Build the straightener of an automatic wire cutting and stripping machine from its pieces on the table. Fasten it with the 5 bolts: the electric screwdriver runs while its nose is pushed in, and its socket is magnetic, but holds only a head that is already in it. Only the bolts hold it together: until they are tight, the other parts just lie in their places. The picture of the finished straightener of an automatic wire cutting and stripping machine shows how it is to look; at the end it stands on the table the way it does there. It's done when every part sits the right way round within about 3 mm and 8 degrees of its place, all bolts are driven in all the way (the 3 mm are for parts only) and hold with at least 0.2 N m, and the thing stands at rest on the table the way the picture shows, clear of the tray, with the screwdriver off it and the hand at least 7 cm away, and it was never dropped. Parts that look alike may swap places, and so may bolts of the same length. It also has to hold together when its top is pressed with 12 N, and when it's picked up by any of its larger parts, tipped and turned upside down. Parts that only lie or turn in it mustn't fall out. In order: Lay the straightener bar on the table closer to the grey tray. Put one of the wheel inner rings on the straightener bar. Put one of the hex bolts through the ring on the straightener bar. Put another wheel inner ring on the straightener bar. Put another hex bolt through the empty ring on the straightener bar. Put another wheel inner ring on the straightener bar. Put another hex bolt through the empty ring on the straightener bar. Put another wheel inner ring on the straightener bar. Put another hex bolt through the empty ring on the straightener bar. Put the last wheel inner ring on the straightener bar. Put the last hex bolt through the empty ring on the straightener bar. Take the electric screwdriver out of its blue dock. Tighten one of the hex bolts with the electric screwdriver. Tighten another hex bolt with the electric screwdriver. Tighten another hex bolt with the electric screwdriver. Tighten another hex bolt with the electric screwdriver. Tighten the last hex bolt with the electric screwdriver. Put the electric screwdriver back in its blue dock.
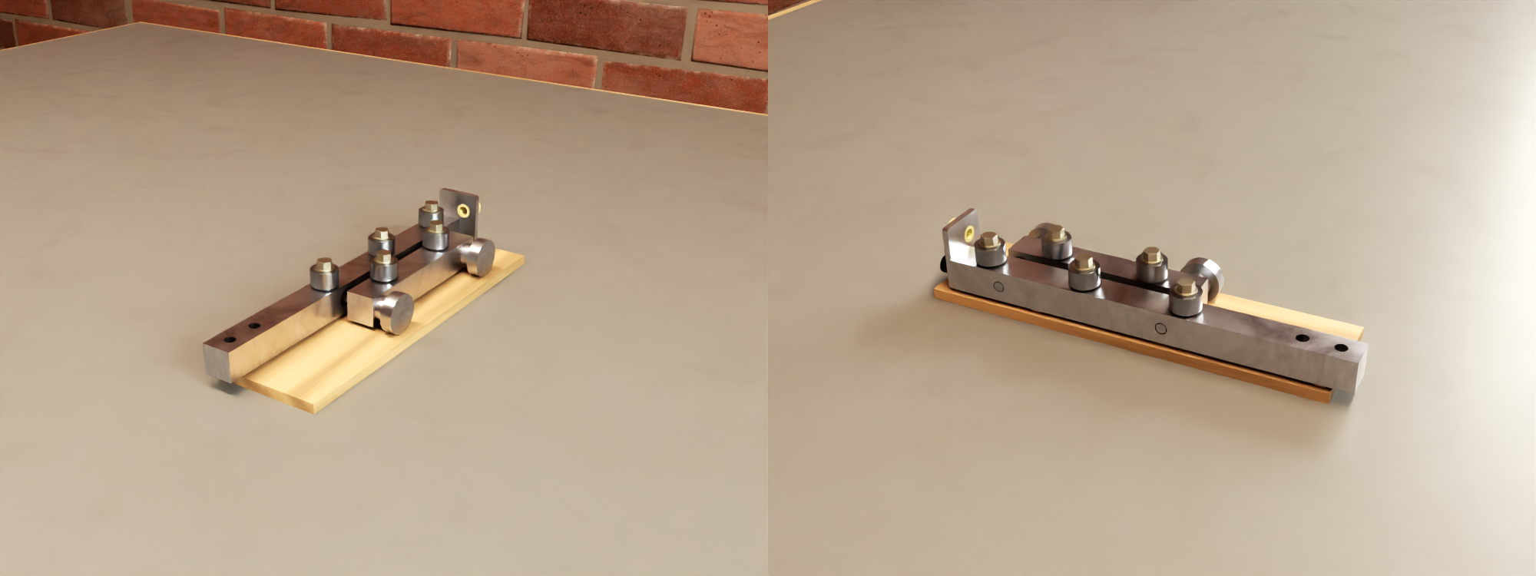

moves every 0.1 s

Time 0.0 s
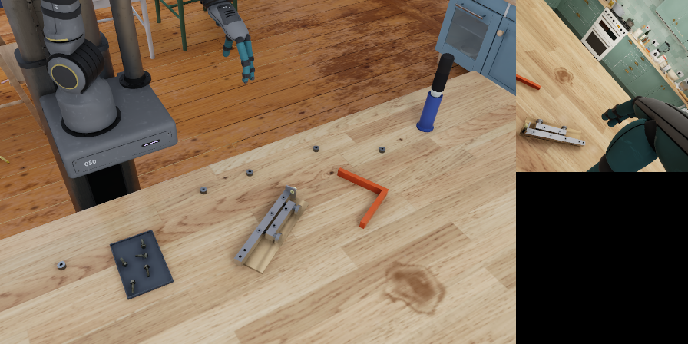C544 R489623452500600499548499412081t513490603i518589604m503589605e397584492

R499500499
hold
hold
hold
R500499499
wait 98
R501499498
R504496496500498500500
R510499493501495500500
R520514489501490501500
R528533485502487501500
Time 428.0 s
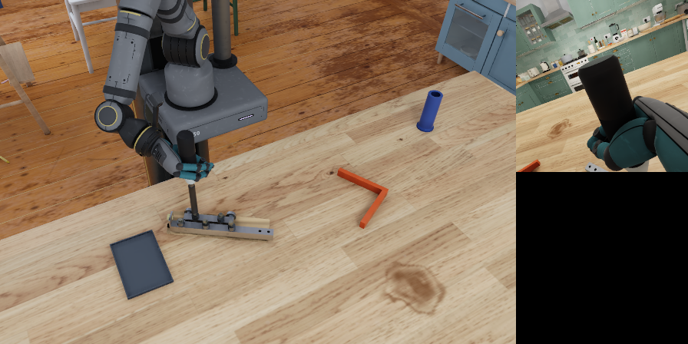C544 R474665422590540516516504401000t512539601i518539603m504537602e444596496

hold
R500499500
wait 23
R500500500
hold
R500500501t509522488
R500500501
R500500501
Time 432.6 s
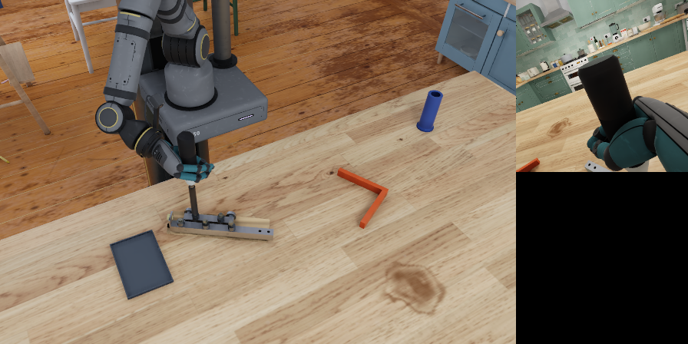C544 R475666423590540516516504401000t512539601i518539603m504537602e444596496

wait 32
R500500500
R500501499
R500502500
hold
R500503500
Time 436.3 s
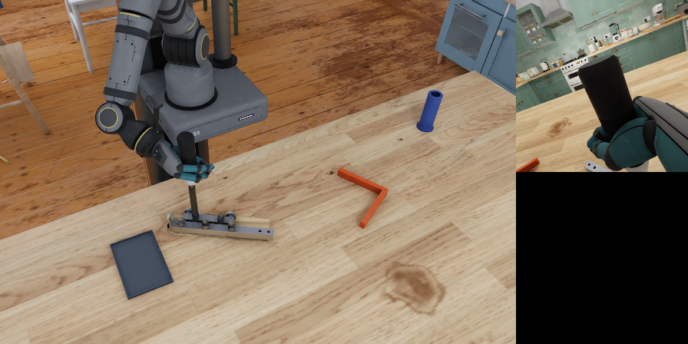C544 R474666423590540516516504401000t512539601i518539603m504537602e444596496

hold
R500503499
hold
R501503500
R501503500
hold
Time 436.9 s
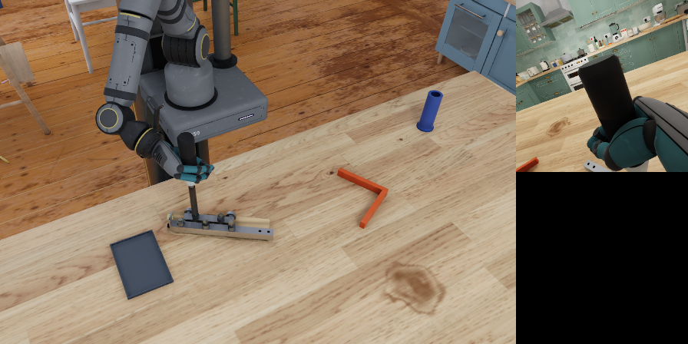C544 R474667423590541516516504401000t512539601i518539603m504537602e444596496

hold
R500503499
hold
hold
hold
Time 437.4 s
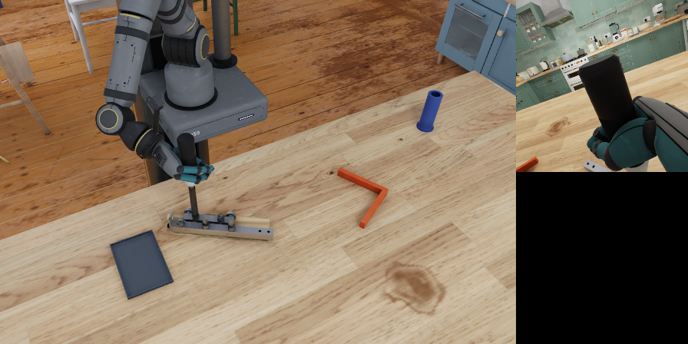C544 R474667423590541516516504401000t512539601i518539603m504537602e444596495

R501503500
hold
R501504500
hold
hold
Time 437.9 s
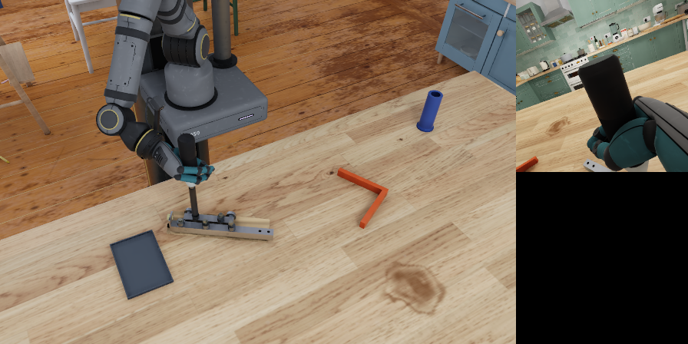C544 R475667423590541516516504401000t512539601i518539603m504537602e444596495

R500503499
hold
R500503500
R500503500
R500504500
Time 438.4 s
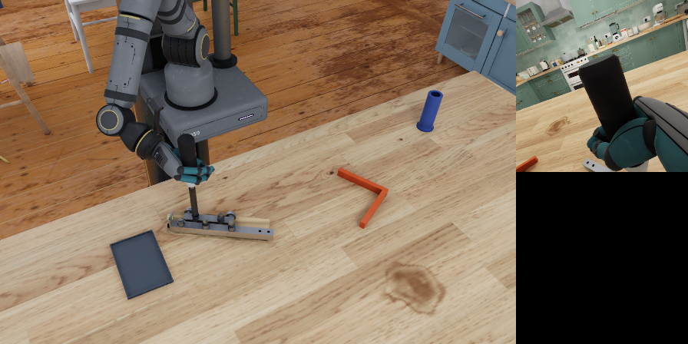C544 R475668423590541516516504401000t512539601i518539603m504537602e444596495

hold
hold
R501503499
R501503499
R501504499
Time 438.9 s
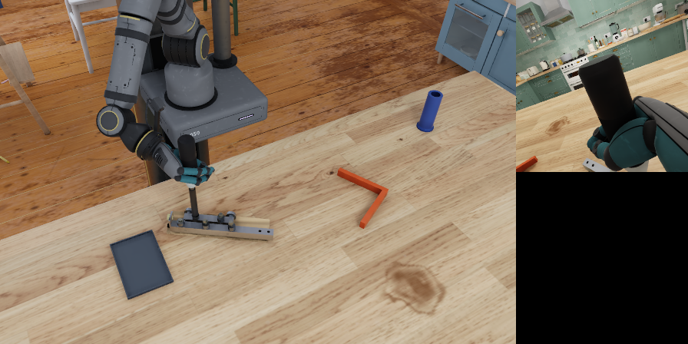C544 R475668423590541516516504401000t512539601i518539603m504537602e444596495

hold
R500504500
R500504500
R500504500
hold
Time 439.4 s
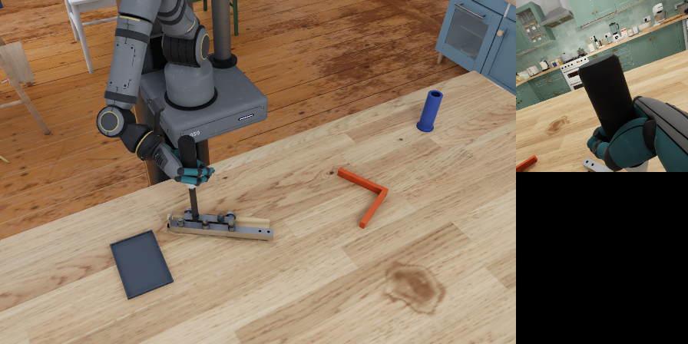C544 R475668423590541516516504401000t512539601i518539603m504537602e444597495

hold
R500501499
R500499499
R500497499
R500496500
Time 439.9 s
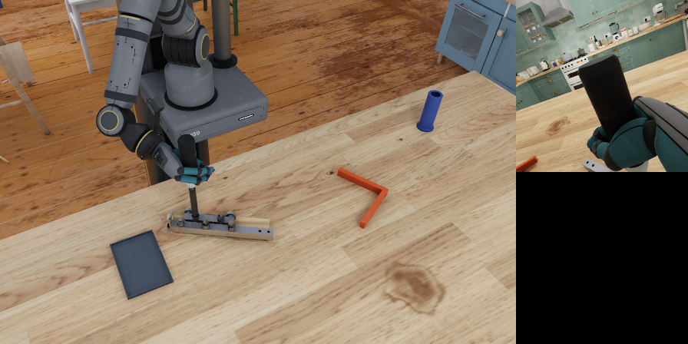C544 R475668423590541516516504401000t512539601i518539603m504537602e444596495

R500495500
R500494500
R500492499
R500492500
hold
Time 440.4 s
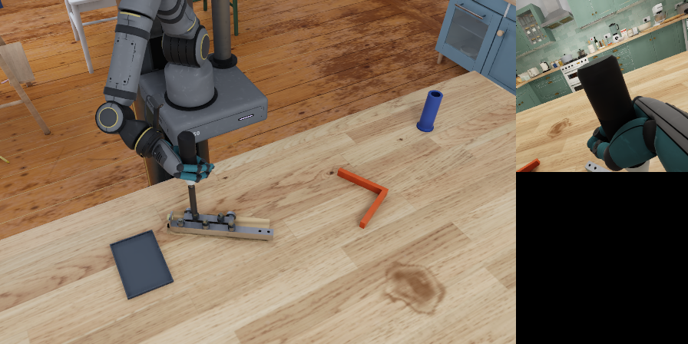C544 R475666423590540516516504401000t512539601i518539603m504537602e444596496

R500498500
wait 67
R504496499
R509492498
R521491497500501500500
R532492495500501499500
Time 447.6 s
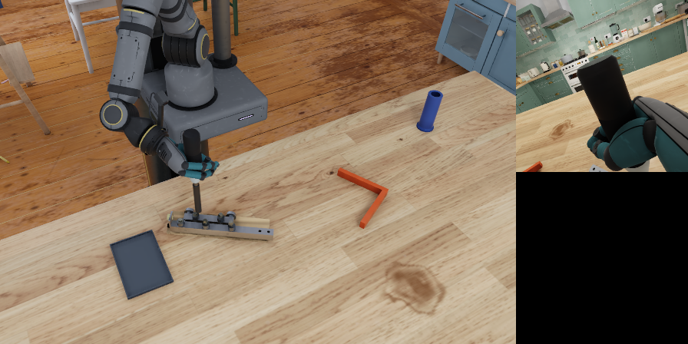C544 R478663422590540516515504401000t512539601i518539603m504537602e445595497

R536496495
R531501496500500499500
R520503498
R511502499
hold
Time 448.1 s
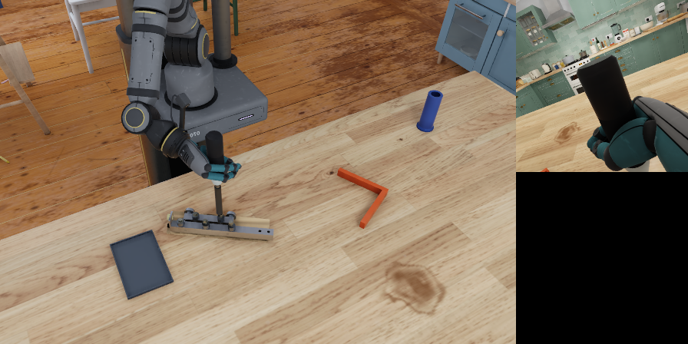C544 R488664421591538516516504401000t512539601i518539603m504537602e448595497

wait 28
R500500500
hold
hold
R500501499
hold
R500501499
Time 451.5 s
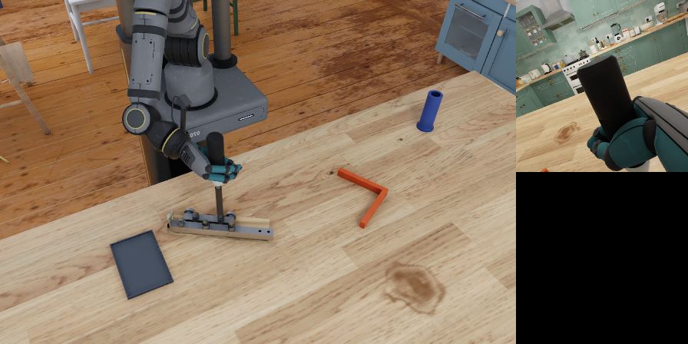C544 R489664421591538516515504401000t512539601i518539603m504537602e448595497

hold
R500500500
R500500500
R500501500
R500501500
R500501500
R500499500
hold
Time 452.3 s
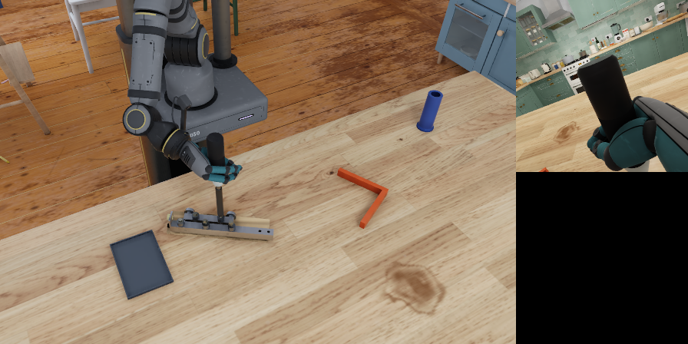C544 R489665421591538516515504401000t512539601i518539603m504537602e448595496

hold
hold
hold
hold
hold
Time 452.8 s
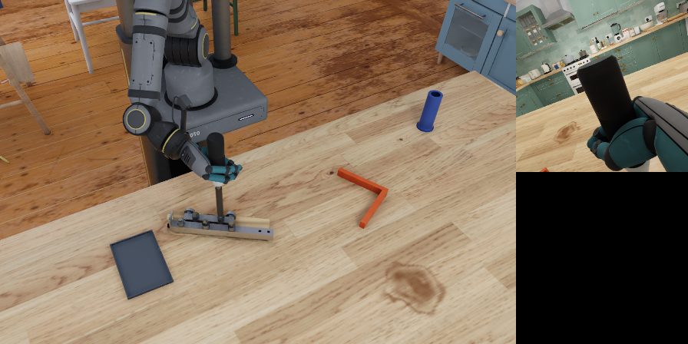C544 R489665421591538516515504401000t512539601i518539603m504537602e448595497

hold
hold
hold
hold
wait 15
R500501500
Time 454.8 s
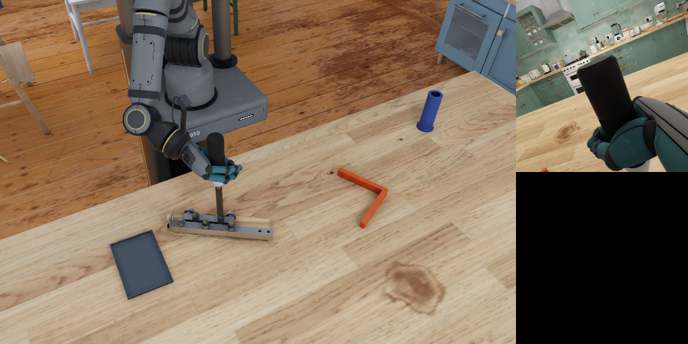C544 R489665421591538516515504401000t512539601i518539603m504537602e448595496

R500502500
R500503500
R500504500
hold
R501504500
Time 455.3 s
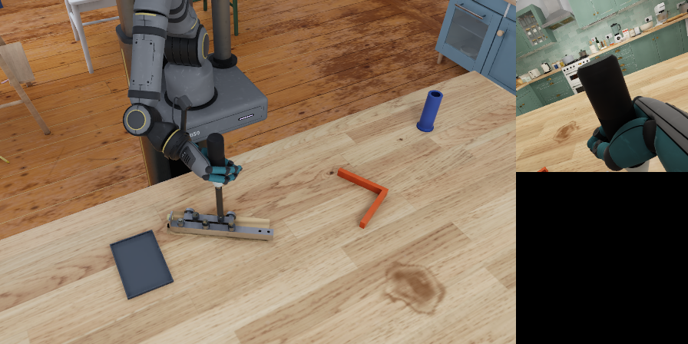C544 R489665421591539516515504401000t512539601i518539603m504537602e448595496

hold
R501504500
hold
hold
R500500500
hold
R500499499
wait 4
